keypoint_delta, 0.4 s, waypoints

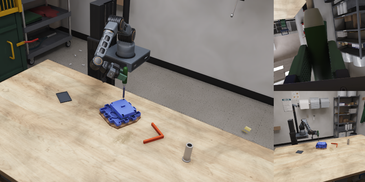R -4 966 1618, 91 42 -2, 2 0 100, 30. Base. Camera 1964, 4 55 83, 100 -8 0

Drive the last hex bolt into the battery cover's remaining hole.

R500508500500500531499500471 B499500500
